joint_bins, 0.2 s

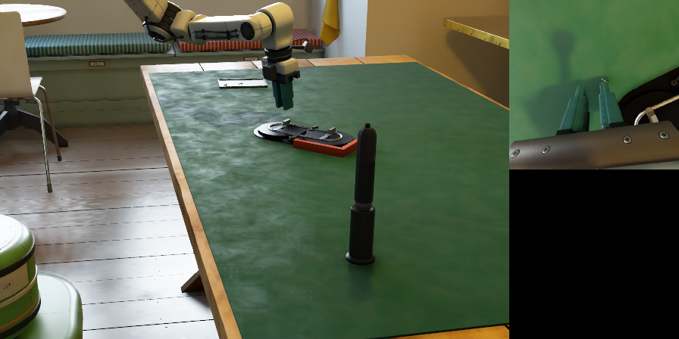R joints -60 51 101 116 139 97 -83, 791 18 46, 14 8 -99, 45 -89 0, 19. Torso joints 434. Base. Camera 336 -1912 578, 18 92 -34, 98 -19 0

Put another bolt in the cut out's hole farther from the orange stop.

138 134 124 118 113 128 75 52 129 128 128 128
